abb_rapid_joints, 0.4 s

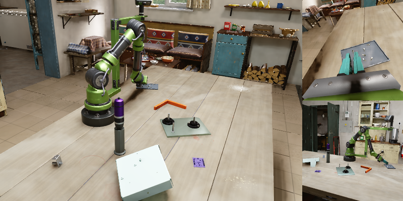R joints -61 42 23 127 149 48 -24, -1 499 797, -20 84 -51, 97 24 0, 12. Camera 668 -895 1361, -36 84 -41, 91 41 4
MoveAbsJ [-60.9,41.6,23.4,126.6,148.9,47.8,-24.3], vmax, fine, tool0;
g_MoveTo 12.2;

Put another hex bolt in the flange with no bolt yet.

MoveAbsJ [-61.4,45.1,25.1,126.4,156.7,51.9,-31.7], vmax, fine, tool0;
